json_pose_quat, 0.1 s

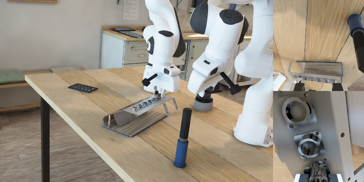R 340 28 134, 1 0 -100, 15 -99 0, 24. L 431 397 278, -17 -32 -93, 96 16 -23, 34. Camera 1229 1119 595, -54 -78 -31, -83 55 8
{"right": {"position": [0.340, 0.028, 0.134], "rotation": [0.000, -0.997, -0.073, -0.003], "gripper": 0.024}, "left": {"position": [0.431, 0.397, 0.278], "rotation": [0.037, 0.621, 0.762, -0.181], "gripper": 0.034}}

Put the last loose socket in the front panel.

{"right": {"position": [0.339, 0.028, 0.128], "rotation": [0.000, -0.997, -0.073, -0.001], "gripper": 0.000}, "left": {"position": [0.431, 0.398, 0.278]}}
